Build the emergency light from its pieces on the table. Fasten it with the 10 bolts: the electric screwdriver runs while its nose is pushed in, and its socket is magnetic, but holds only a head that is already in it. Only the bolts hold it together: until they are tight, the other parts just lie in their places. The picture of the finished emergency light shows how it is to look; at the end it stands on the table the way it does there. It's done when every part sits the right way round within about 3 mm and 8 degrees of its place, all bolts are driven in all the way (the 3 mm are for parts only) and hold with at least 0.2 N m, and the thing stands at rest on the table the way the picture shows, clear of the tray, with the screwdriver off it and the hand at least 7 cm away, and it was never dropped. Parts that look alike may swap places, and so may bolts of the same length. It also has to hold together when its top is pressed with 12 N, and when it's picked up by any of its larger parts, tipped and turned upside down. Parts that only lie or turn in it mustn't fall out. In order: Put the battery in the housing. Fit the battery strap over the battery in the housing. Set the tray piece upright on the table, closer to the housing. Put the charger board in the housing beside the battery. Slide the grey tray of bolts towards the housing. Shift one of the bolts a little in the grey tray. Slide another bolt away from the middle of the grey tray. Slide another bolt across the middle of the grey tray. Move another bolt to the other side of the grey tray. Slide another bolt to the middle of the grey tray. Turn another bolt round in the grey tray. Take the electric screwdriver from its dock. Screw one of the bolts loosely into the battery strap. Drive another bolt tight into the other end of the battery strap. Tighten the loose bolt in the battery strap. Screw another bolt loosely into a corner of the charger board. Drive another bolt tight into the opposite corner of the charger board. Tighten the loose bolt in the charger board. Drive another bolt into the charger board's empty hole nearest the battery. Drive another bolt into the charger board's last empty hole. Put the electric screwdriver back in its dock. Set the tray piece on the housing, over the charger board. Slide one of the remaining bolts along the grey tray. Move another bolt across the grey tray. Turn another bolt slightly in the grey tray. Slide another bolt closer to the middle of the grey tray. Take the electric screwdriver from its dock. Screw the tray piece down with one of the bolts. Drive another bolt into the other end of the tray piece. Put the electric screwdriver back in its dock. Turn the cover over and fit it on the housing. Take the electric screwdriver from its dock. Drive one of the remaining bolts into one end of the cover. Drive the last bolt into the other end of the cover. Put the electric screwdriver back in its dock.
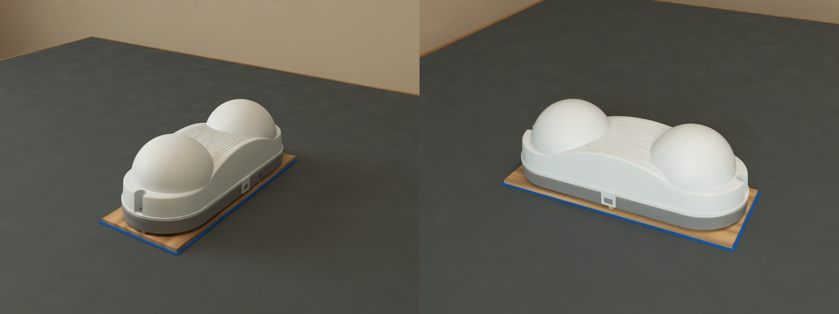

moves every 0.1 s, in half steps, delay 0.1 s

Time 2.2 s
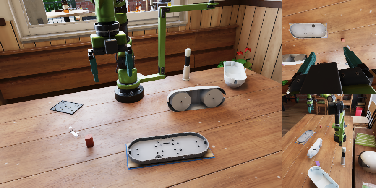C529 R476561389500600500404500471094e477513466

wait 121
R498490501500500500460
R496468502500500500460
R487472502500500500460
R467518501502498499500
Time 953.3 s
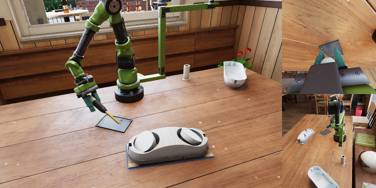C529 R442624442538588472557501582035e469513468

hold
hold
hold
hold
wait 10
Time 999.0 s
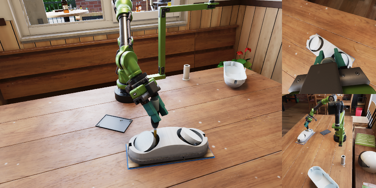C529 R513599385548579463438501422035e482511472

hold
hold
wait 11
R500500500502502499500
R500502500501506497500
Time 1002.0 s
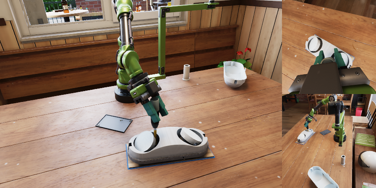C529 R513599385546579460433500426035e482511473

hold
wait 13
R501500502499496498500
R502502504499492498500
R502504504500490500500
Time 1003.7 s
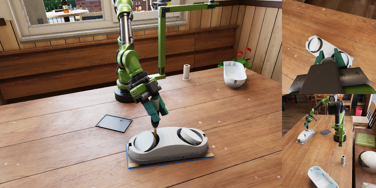C529 R513598385546579460434500425035e482511474

R504502503500490500500
R501502502502492499500
hold
hold
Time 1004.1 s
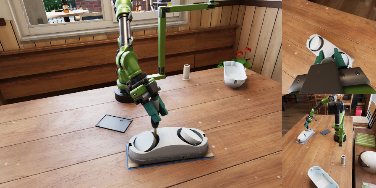C529 R514599386549579463440500420035e482511472

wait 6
R500498500
R502494499
R502490499
hold
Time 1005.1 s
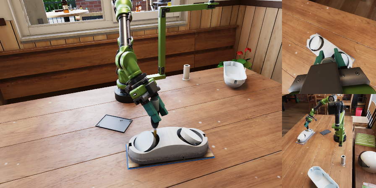C529 R514599386549579463440500420035e482511472

hold
hold
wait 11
R500500500499502498500
R500502500499504498500
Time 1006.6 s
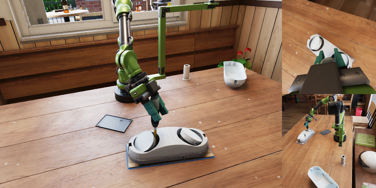C529 R514598385549579463440500420035e482511472

R500504500500506500500
R500504500500506500500
R498502501500506500500
hold
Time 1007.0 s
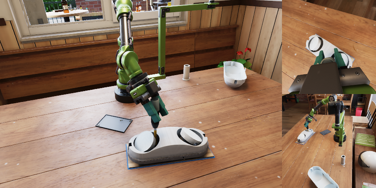C529 R514599385547579461436500423035e482511473

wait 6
R500500500
hold
R500496500
R500492500
hold
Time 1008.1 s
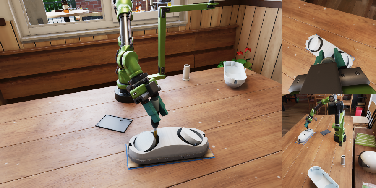C529 R513599385547579460436500424035e482511473

R500496500
hold
hold
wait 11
R500502500500498500500
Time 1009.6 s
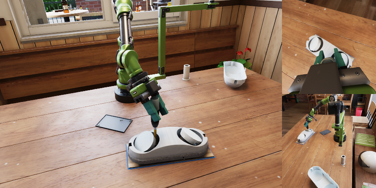C529 R513598385547579460436500424035e482511474

R500504500500496500500
R501502502500496500500
R501502502500496500500
hold
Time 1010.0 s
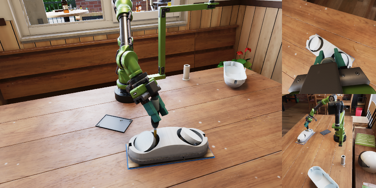C529 R514599386548579461437500422035e482511473

hold
hold
hold
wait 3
R500500500
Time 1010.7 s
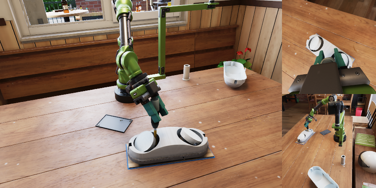C529 R514599386548579462438500421035e482511473

hold
R500496500
R500492500
hold
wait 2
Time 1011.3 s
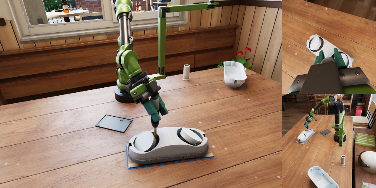C529 R514598386548579462438500422035e482511473

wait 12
R500500500500502500500
R500502500500504500500
R500502500502504499500
R499502498502504499500
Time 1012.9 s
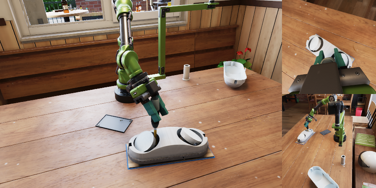C529 R514599385547579461437499423035e482511473

R500502500
hold
hold
hold
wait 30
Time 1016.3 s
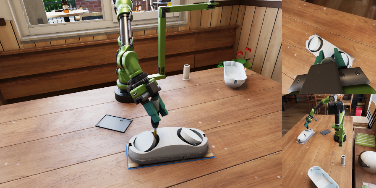C529 R513599385547579461436500423035e482511473

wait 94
R497496499501500497500
R495492498502500495500
R495492498
R497496499502500499500
hold
